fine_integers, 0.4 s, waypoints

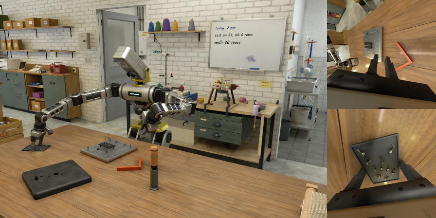R 593 -454 14, 12 -23 -96, 88 47 0, 96. L 441 297 210, -30 -64 -71, 30 64 -71, 20. Base. Camera 1572 1087 666, -84 -49 -24, -50 86 0
59281,-45430,1432,14931,24935,-2007,9580,44123,29670,21011,-6000,-26940,11211,1989,0,0,0

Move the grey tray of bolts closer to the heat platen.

58766,-45375,3935,14991,24911,-1941,8561,44170,29640,20992,-5996,-26949,11183,1989,0,0,5
